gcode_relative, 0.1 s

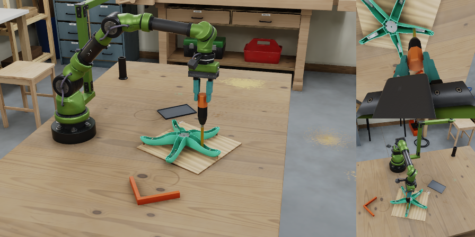R 517 -31 223, 0 -11 -99, 100 -5 1, 31. Camera 788 -1380 809, -23 87 -44, 97 25 -1

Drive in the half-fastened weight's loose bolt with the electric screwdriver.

G91 G1 X-3.2 Y1.3 Z0.9 A-0.3 B-1.1 C-0.1 S21.2
